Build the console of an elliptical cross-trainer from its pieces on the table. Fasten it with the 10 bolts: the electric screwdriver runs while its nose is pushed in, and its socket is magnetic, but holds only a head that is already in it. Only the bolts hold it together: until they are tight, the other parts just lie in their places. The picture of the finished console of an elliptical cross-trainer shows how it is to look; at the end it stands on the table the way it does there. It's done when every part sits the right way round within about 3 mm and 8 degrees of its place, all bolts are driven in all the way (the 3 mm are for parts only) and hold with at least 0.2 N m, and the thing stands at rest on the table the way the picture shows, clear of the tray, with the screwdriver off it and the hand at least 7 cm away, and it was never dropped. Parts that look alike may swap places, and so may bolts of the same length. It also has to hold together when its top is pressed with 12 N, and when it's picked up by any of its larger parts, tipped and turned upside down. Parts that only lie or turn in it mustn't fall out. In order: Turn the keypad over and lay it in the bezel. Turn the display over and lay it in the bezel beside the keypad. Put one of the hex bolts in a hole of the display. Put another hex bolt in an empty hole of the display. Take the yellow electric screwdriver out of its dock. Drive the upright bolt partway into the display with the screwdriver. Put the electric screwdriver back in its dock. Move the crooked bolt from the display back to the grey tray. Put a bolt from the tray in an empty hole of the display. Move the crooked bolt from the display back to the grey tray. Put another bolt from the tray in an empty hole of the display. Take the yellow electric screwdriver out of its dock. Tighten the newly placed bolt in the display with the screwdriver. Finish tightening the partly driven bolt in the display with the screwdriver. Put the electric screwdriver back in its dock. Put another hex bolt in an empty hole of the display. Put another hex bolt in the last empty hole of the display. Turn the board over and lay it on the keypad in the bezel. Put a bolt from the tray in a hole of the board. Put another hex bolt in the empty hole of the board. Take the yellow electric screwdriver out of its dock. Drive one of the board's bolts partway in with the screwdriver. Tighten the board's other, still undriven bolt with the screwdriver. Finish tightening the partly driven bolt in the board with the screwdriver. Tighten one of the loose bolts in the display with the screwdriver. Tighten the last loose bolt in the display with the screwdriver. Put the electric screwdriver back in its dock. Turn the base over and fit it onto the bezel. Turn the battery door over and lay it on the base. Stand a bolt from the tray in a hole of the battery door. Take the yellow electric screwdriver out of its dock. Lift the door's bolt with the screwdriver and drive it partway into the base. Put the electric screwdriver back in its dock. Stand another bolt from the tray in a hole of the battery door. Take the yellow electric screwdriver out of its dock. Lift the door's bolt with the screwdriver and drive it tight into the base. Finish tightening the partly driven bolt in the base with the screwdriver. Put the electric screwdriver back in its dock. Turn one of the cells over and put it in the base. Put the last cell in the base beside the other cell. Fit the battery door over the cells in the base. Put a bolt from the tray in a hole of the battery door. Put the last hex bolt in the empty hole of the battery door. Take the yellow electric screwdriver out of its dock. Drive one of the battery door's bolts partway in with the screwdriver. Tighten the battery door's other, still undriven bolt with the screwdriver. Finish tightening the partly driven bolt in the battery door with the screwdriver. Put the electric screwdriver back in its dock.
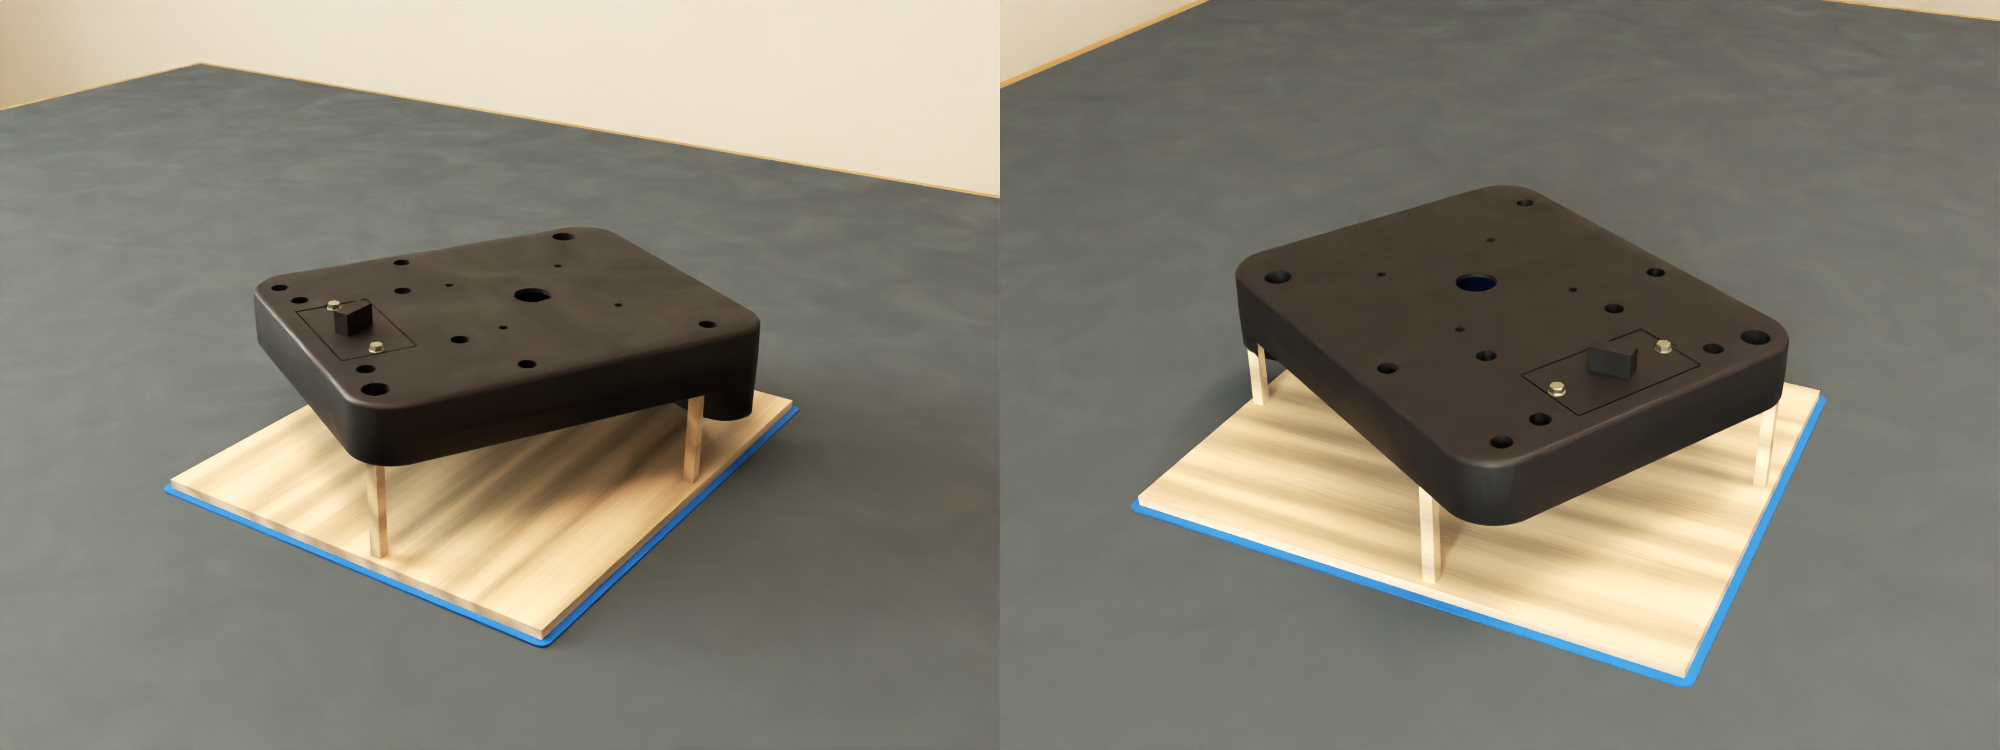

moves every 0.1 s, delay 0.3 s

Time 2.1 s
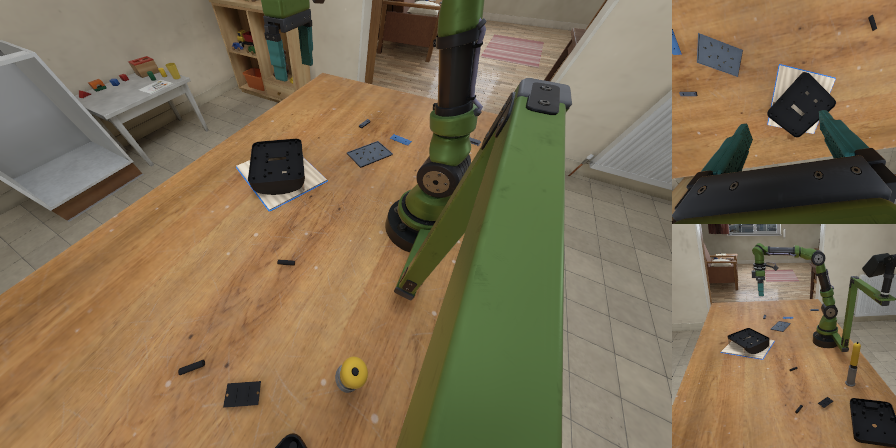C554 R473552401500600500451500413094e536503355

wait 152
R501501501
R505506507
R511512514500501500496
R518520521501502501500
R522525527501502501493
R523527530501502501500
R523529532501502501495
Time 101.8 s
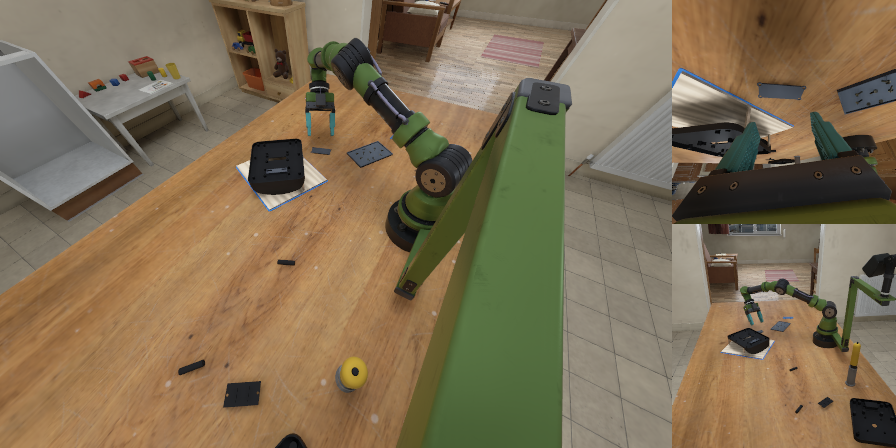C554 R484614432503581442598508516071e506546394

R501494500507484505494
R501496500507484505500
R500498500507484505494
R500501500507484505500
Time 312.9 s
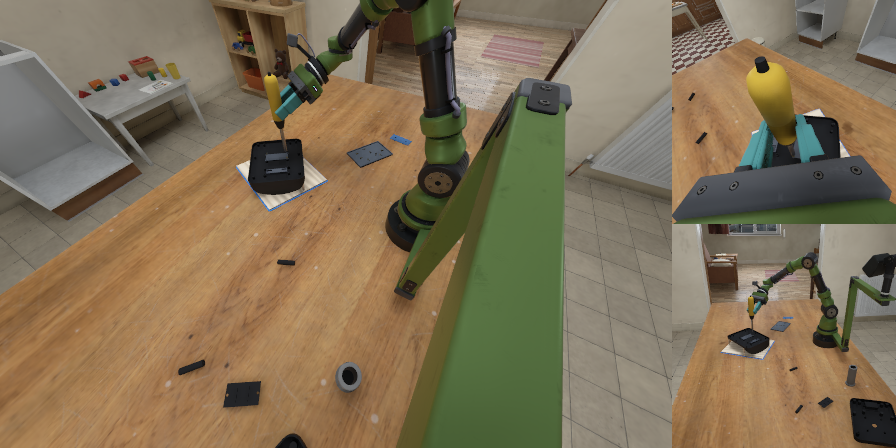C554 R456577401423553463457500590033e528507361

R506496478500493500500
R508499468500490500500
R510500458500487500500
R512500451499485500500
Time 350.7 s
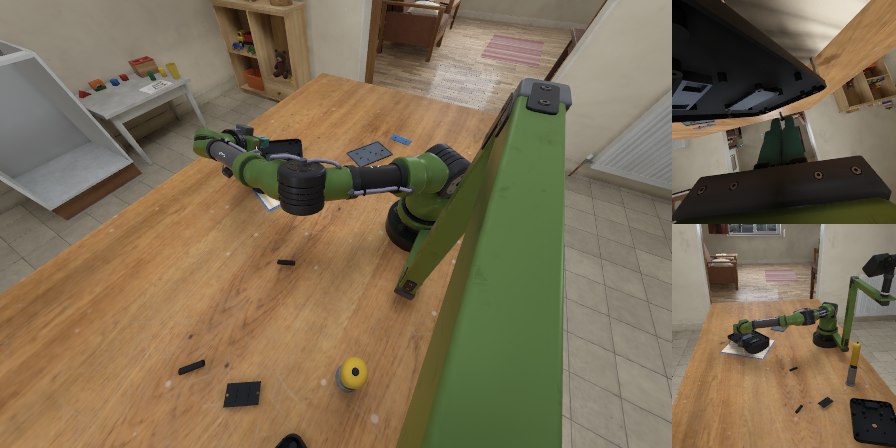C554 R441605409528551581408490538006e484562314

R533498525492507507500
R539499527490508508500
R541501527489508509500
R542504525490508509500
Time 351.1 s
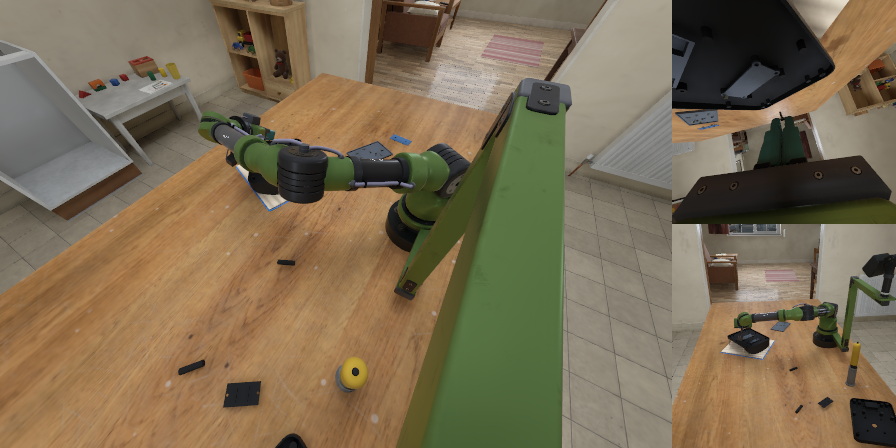C554 R447601414530557577410489543006e484557316

R544505522490509508500
R544507519489509508500
R545509517489509509500
R546510514489509509500
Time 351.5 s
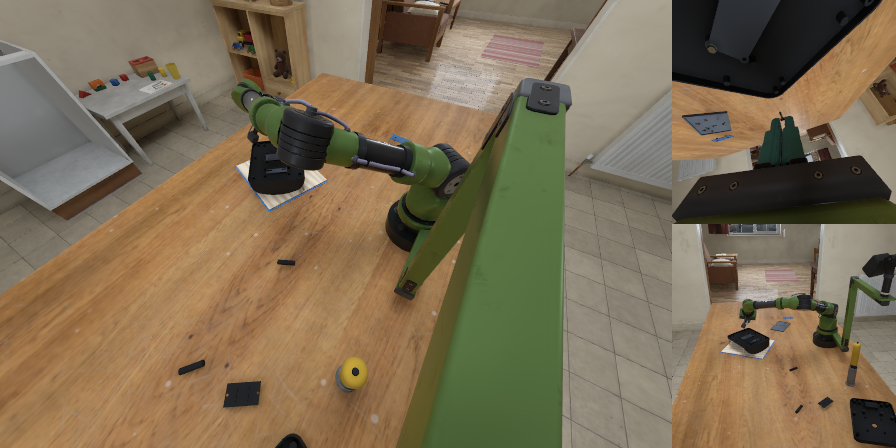C554 R465602426529572563418485556006e486545324

R547511512489509509500
R547512510489509509500
R547512509489509510500
R546513506489509510500e518483534
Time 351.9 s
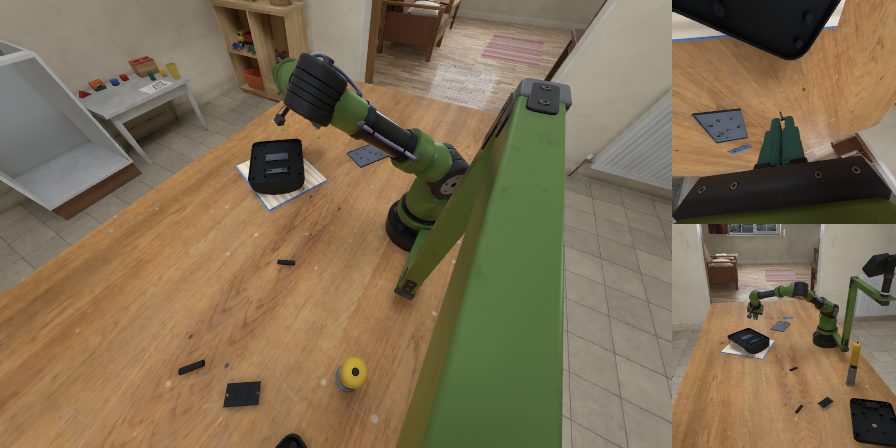C554 R485606434527585546429485569006e491534336

R546514504489509509500
R546516501489509509500
R545519498488509510500
R542521495489509509500
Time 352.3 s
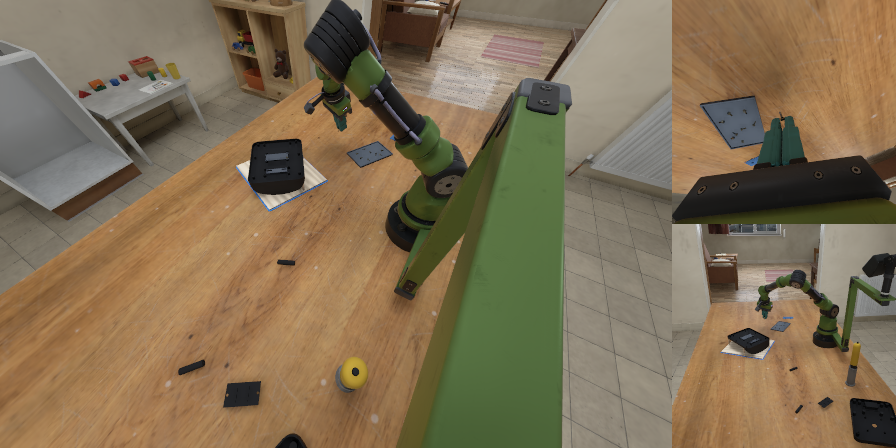C554 R505611438518594527441488580006e499525351

R538522494490508508500
R531521494492506507500
R520519496495504504500
R510515499498502501500
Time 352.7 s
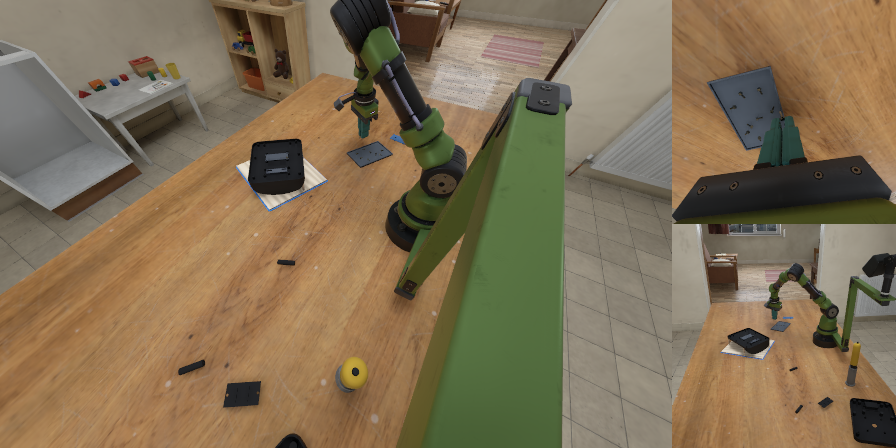C554 R525619438507599509454495589006e508521368

R504511500
R501508500
R501505501500500500500
R501503501
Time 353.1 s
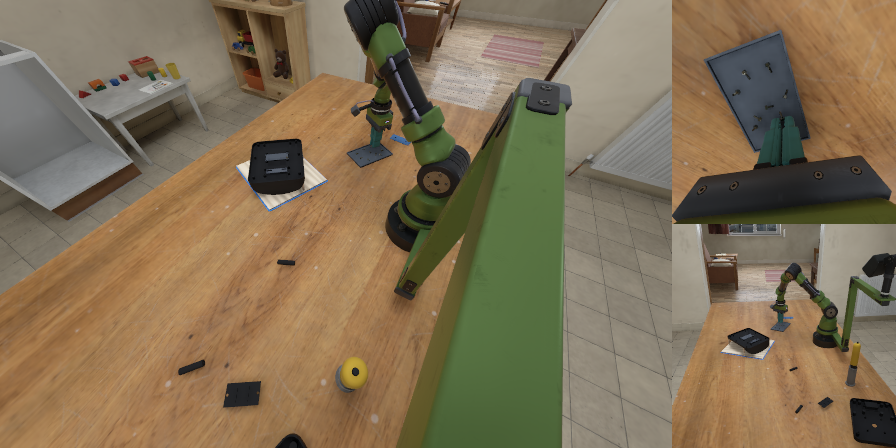C554 R535628436500600500460500592006e512523378

hold
hold
hold
hold
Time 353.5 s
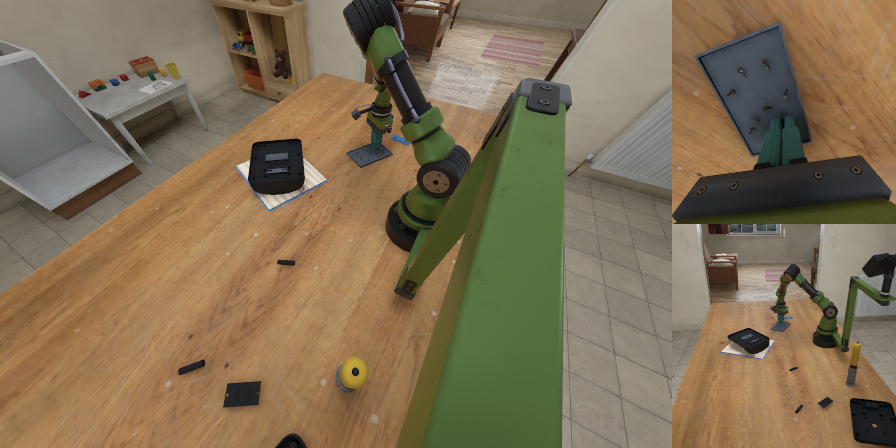C554 R535630436500600500460500592006e512524379

hold
hold
hold
R500501500500500500515
R500501500500500500505
hold
hold
R500500500
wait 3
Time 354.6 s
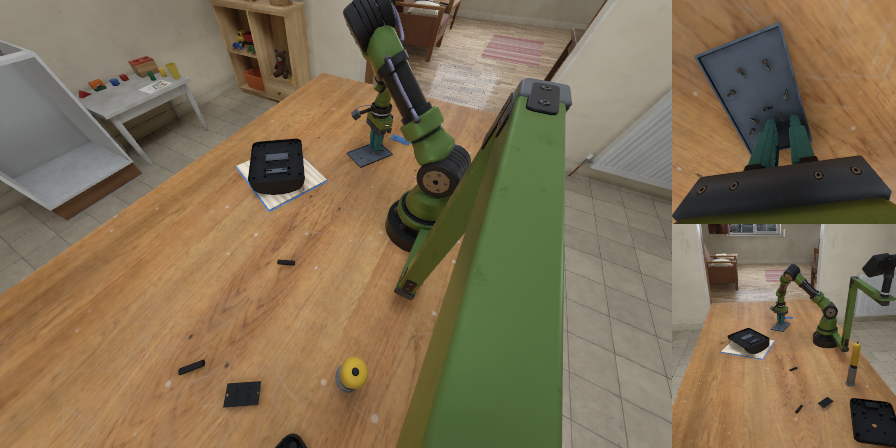C554 R535630436500600500461500592017e512524379

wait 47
R500497500500501500500
R500492500500503500500
R500491500500508500500
R500494500500514500505
R500498500500517500500
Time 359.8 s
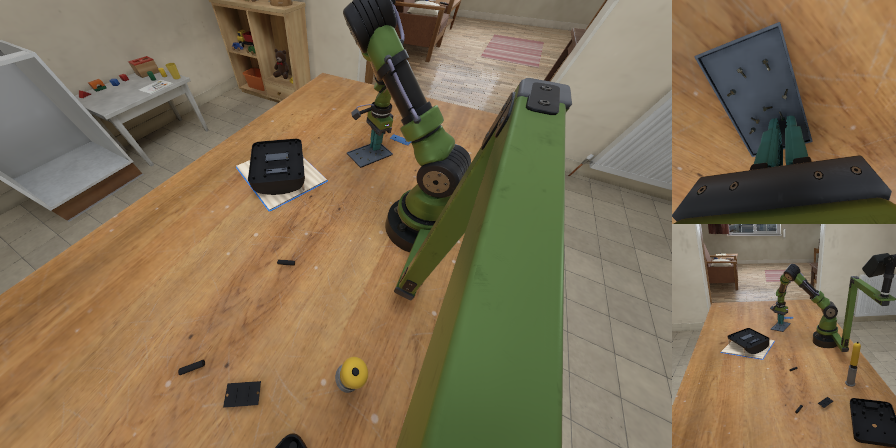C554 R535630436500600500461500592011e512524379

R501499500499518500500
R501499500499519501500
R500499500500519501500
R500500500500518500500
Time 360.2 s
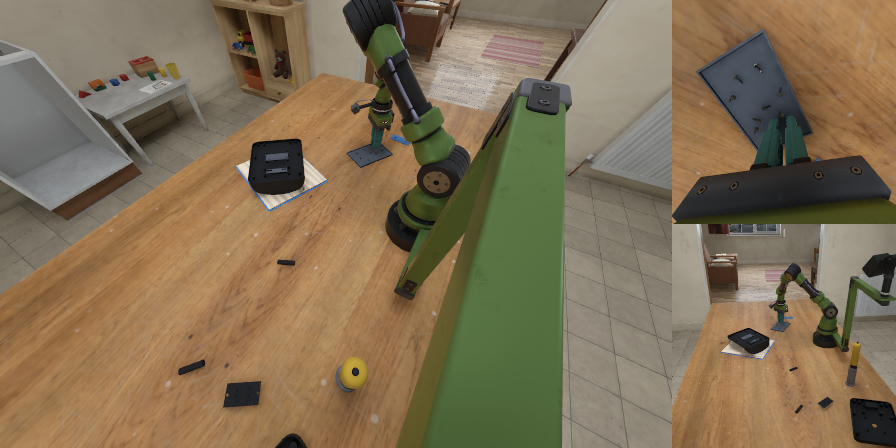C554 R535627436500600500479500598011e512523378

R500500500500517500500
R500499501500518500500
R500499501500518500500
R500500501500518500500
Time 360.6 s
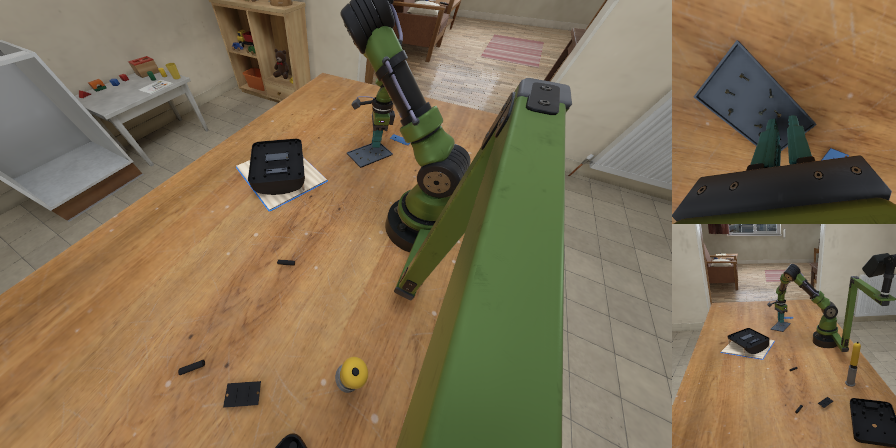C554 R535627436499600499507501600016e511524378

R500500501499518500504
R500499501499518500500e495505500
R501498500500518500500
R500499500500518500500
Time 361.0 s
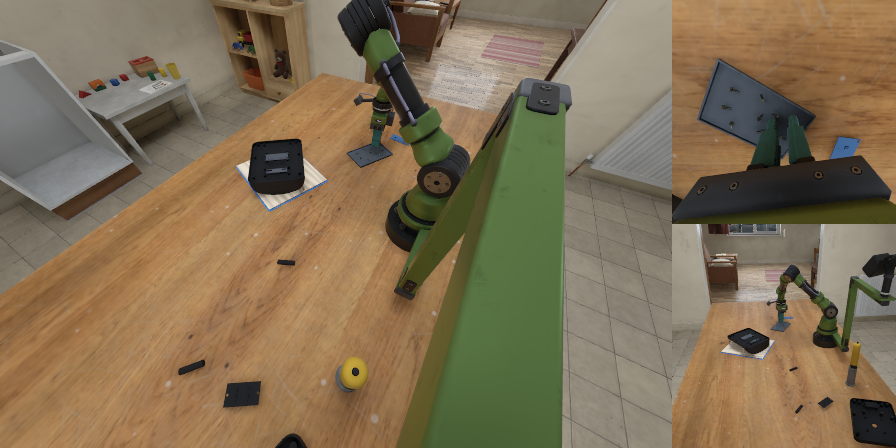C554 R535627436499600500534501594016e510525378

R500499499500518500503
R500499500500518500500
R499499500499518500500
R499499500499517500500
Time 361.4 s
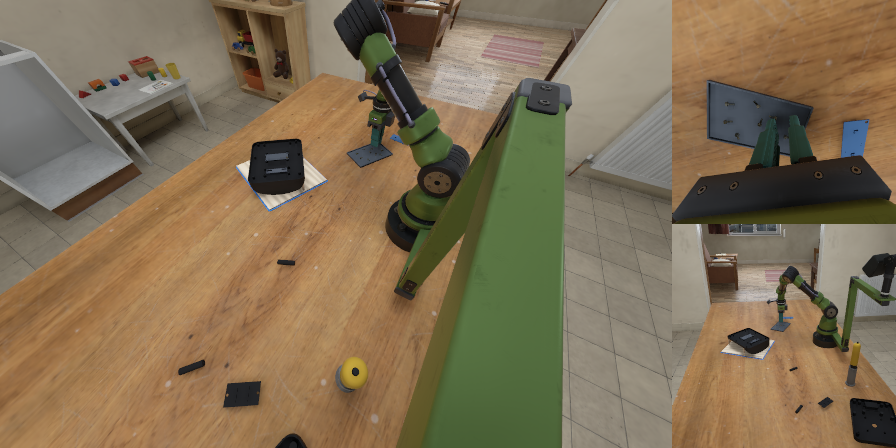C554 R535626437499600499562502579020e508527378

R500499500500517500500
R500500500500518500500
R500500500500518500500
R500499500499518500500
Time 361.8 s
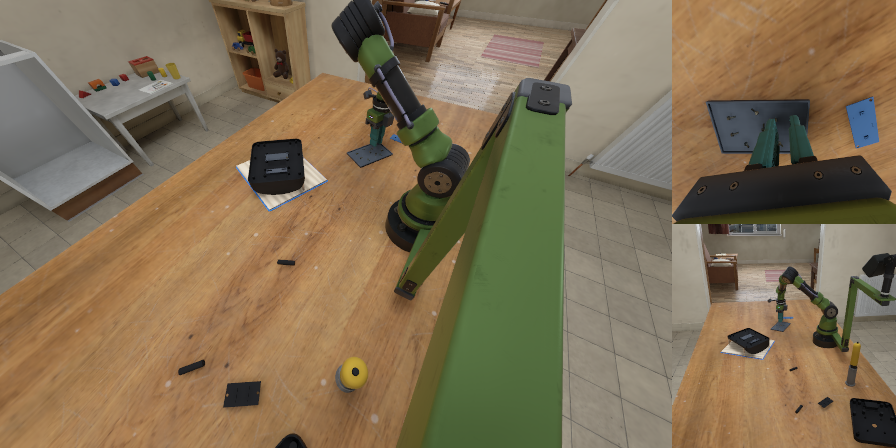C554 R535626436498600499579502562019e507527378

R500500500499518500503
R500500500500518500500
R500499500500518500500
R500498500499518500500
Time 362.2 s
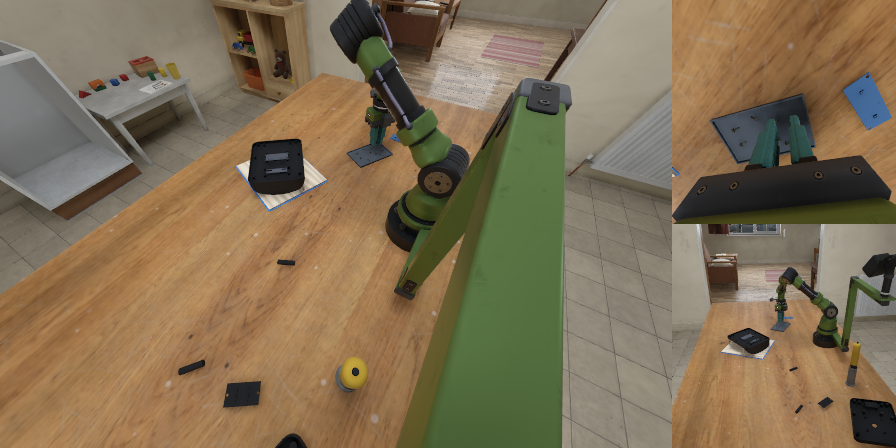C554 R535625436498600498593502538019e506528377

R500499500499518500500
R500499500500518499500
R500499500500518499500
R500499500499518500500
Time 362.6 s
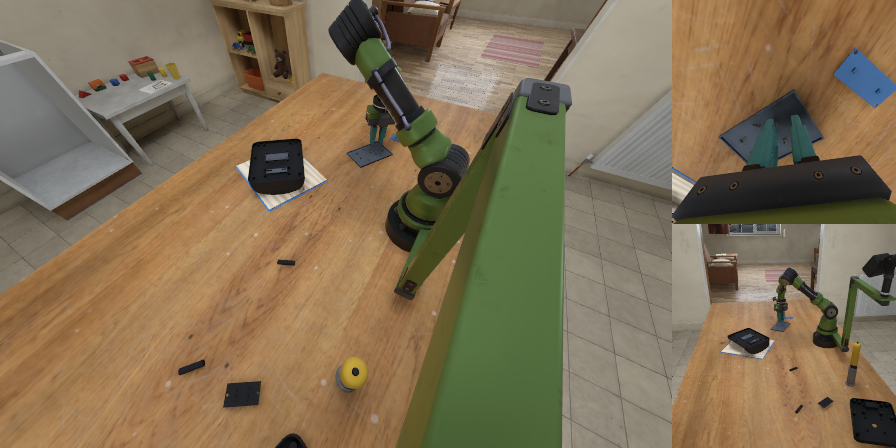C554 R535625436498600498599503511022e506529377

R500499500499517500500
R500499500499517500500
R500500500500518500500e496504500
R500500501500518500500
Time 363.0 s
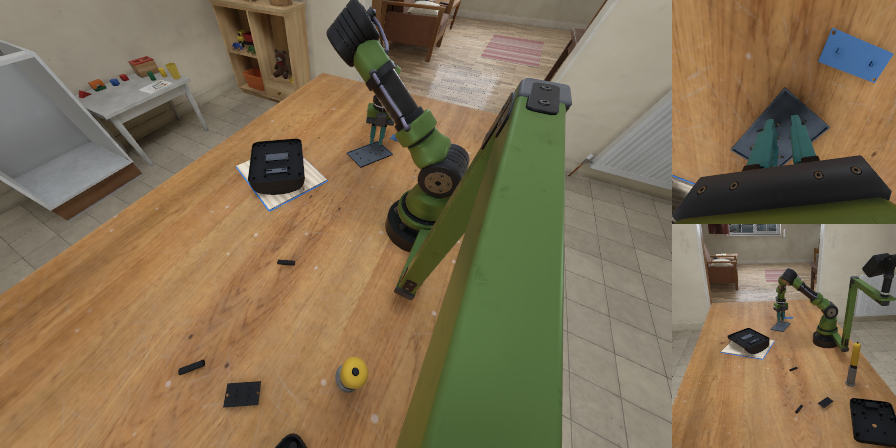C554 R535625436498600498598502483022e505529377

R499499500499518500500
R499499500499518500500
R500500500499518500500
R500500500499518500500
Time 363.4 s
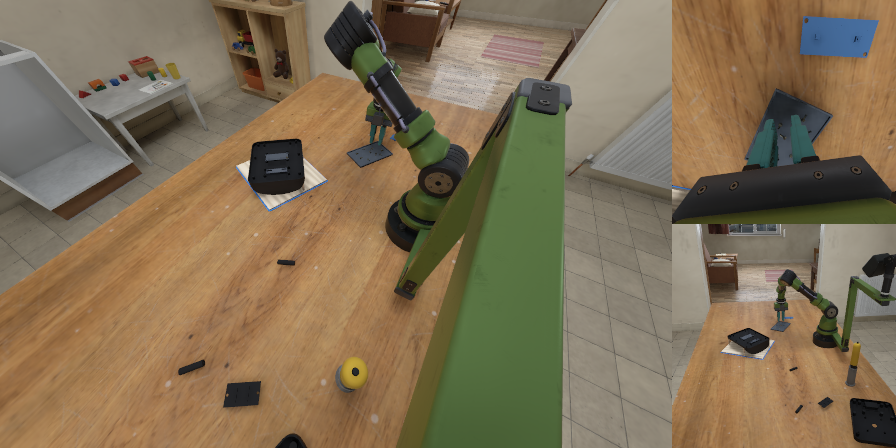C554 R535624437497600498590502457022e504530377

R500499500500518500500
R500500499500517499500
R500500499499516499500
R500502500499512500500
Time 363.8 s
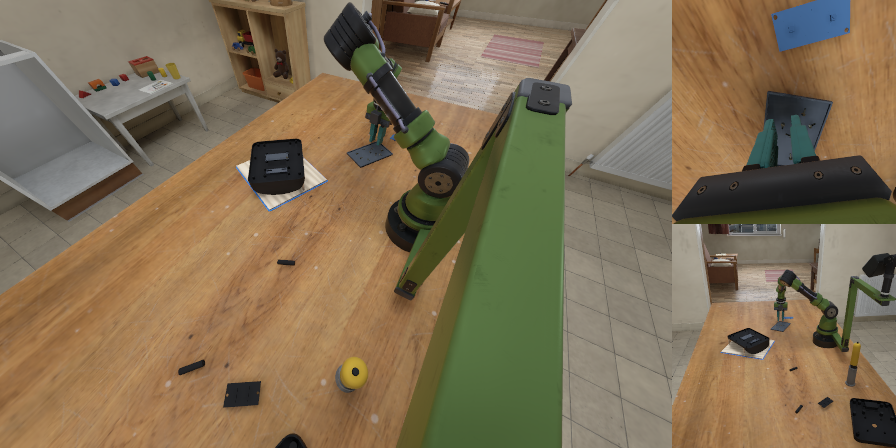C554 R535624437496600497575501434022e504531377

R501505501500508500500
R501506500500504500500
R500505500
R500503500
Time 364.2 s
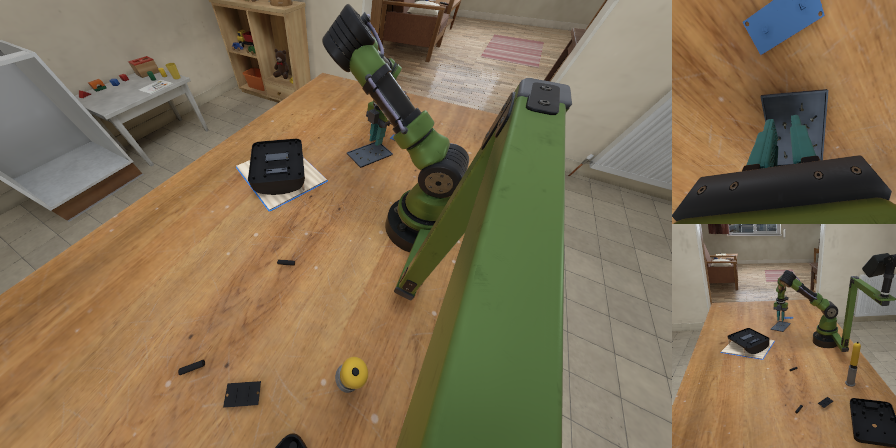C554 R535624436497600498557500418022e503531377

R500501500500500500500
hold
hold
hold
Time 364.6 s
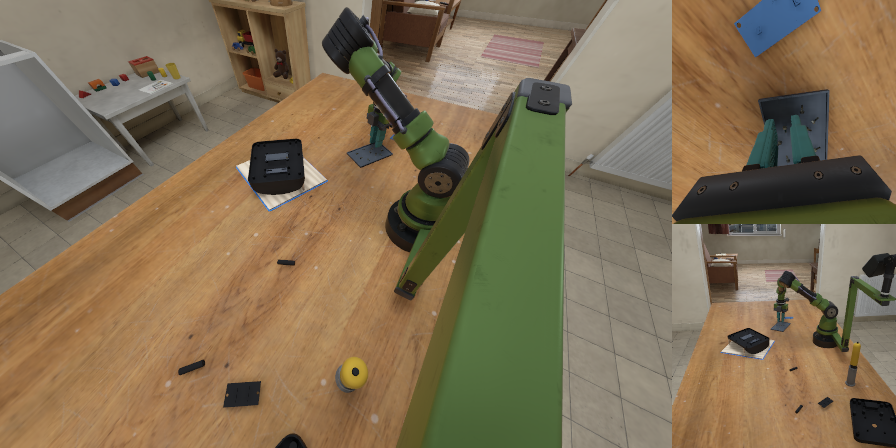C554 R535626436496600498554500416022e503532378

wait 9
R500501500500500500493
R500504500
R500505500500500500489
R500506500
R500506499
R499506499
